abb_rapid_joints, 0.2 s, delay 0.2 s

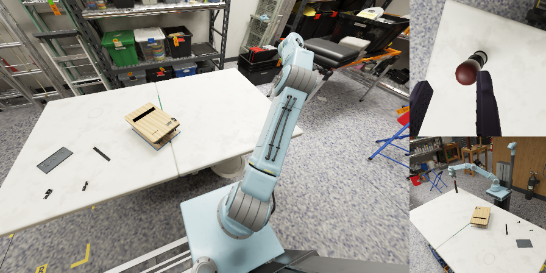R joints 47 50 13 46 -76 117 -107, 467 -494 294, -41 -24 -88, -50 86 0, 46. Torso joints 475. Base. Camera 11 159 696, 59 -21 -78, -34 -94 0
MoveAbsJ [47.4,50.2,13.0,46.3,-75.5,117.0,-107.2], vmax, fine, tool0;
g_MoveTo 46.2;
Set_torso [474.6];
Set_base [0.0,0.0,0.0];

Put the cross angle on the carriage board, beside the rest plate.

MoveAbsJ [46.8,44.4,17.1,56.9,-71.8,113.1,-82.9], vmax, fine, tool0;
g_MoveTo 16.2;
Set_torso [473.7];
Set_base [0.0,0.1,0.0];
